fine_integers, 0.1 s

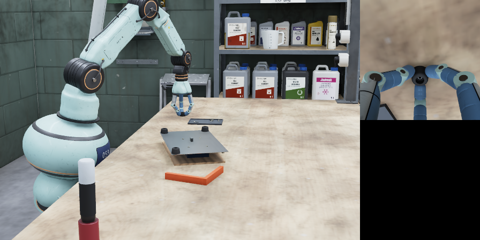R 264 442 778, 1 0 -100, 70 71 1, 20, tips 0 -17 147, 15 9 146, -17 10 147. Base. Camera 685 -1849 1244, -18 96 -21, 98 18 -1
26365,44239,77771,11842,29006,55,2044,0,-1718,14685,1503,862,14635,-1730,1034,14661,0,0,0

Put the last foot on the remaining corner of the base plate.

26465,43905,78604,11830,29024,75,549,0,-1094,14439,850,471,14336,-937,455,14275,0,-12,0
